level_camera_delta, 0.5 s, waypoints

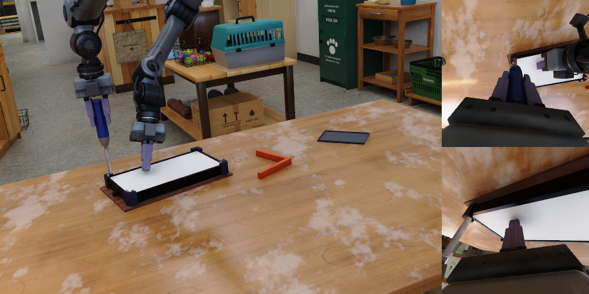R -263 532 1337, -10 84 -53, 93 27 25, 0. L -364 382 1328, 1 100 -1, 99 -1 16, 30. Base. Camera 583, -3 35 94, 100 10 0

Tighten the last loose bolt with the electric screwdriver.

R500501501500500500501 L499487494500500501470
